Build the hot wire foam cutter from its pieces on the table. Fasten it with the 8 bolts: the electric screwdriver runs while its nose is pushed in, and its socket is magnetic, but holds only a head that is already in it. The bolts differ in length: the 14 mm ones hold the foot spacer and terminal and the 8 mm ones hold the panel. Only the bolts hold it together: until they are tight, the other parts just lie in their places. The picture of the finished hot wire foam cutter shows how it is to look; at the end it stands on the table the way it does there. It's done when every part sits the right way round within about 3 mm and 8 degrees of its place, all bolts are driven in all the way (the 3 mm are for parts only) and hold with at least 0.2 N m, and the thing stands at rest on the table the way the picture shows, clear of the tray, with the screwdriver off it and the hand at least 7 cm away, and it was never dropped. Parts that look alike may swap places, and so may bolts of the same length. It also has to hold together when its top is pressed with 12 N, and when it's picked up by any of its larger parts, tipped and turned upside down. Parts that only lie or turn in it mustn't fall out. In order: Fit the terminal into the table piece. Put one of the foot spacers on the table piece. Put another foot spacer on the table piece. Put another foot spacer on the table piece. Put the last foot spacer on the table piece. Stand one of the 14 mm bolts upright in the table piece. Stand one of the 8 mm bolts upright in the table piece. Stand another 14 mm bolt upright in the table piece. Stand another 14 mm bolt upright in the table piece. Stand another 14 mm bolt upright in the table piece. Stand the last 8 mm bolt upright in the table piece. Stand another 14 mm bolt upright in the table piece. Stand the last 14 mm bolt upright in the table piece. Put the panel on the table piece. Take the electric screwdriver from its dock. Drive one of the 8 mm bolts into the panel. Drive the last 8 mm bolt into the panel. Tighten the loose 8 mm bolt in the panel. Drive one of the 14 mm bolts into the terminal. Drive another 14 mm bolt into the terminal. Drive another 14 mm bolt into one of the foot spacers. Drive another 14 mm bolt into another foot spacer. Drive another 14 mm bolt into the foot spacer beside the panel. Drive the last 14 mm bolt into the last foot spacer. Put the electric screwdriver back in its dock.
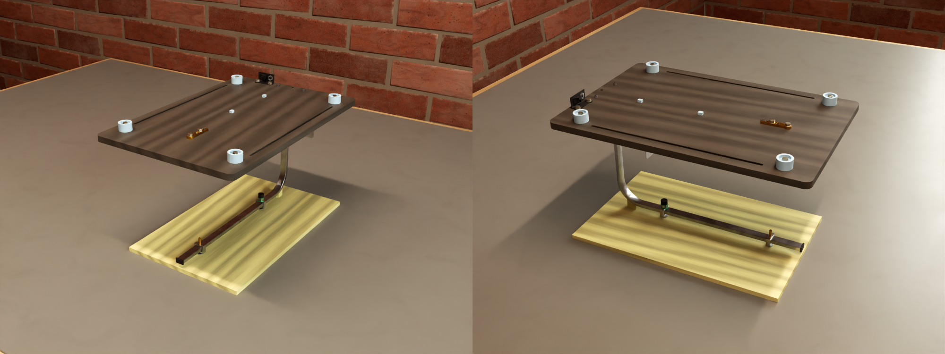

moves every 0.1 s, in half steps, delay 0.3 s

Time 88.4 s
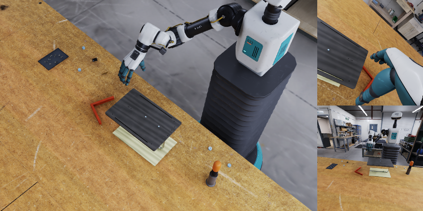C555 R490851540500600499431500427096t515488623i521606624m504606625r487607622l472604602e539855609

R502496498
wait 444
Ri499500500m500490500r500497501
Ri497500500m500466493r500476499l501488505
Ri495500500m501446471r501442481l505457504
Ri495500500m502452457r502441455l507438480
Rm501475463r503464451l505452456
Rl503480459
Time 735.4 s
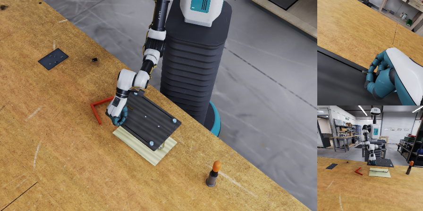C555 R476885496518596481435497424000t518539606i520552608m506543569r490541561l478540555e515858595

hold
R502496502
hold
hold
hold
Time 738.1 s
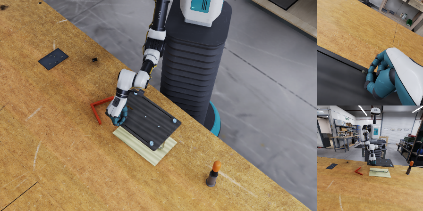C555 R476885496518596481435497424000t518539606i520552608m506543569r490541561l478540555e515858595

Rt500497500i500503500
Rt500494501i500505500
Rt500497500i499506500m500500502r500500502l500500501
hold
hold
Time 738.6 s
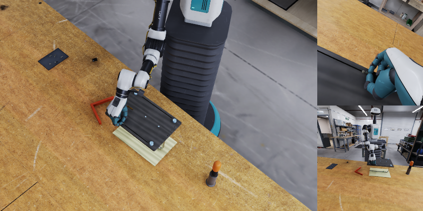C555 R476885496518596481435497424000t518537606i519554608m506543569r490541561l478540555e515858595

Ri500501500
R504494500
R504490500
R502480502m500500501r500500501l500499501
R500470502m500500502r500500502l501499502
R496462504m500500503l501499503
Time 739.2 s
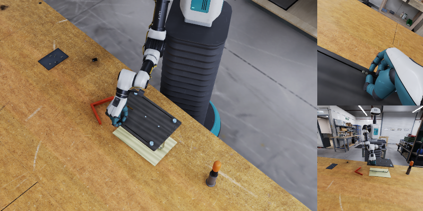C555 R476885496518596481435497424001t518535606i519559608m506543570r490541562l478540556e515858595

R493458509r500500502
R495470509
Rm500500501r500499501
hold
hold
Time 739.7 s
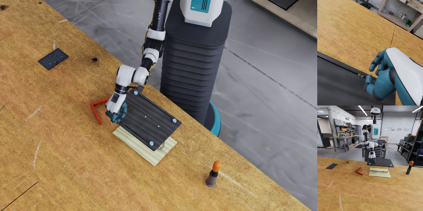C555 R475877496518596481435497424001t518535606i519559608m506543573r490541565l479539559e513857594

R502496502
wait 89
Rt500501500i500499500
R499486506500502498500t500502499i500498499
R493472513502504498500t500504498i500496498m500500497r500501498l500500498
R478472537506510495500t500500501i499500500m500500499r500500499l500500499
R462484562509516491500t500499501m500500501r500500501l500500501
R448502582513522489500
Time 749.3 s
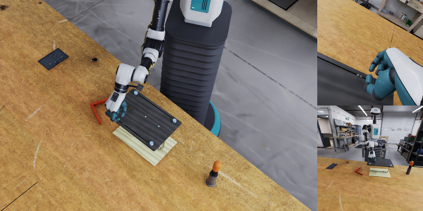C555 R475876497519596481435498424000t518536606i519558608m506543574r490540566l479539559e513857594

R445510586513524489500
R443514588513526491500
R445516588513526491500
R445516588513526491500
R443518588513526493500
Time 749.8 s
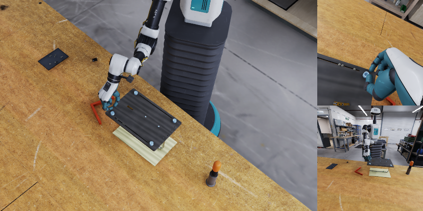C555 R465875512523596485425508434000t518536606i518558608m506543574r490540566l479539560e502859602

R441518589514528495500
R443520588514528495500
R445518586514526495500
R445518586512526495500
R445520584512528497500
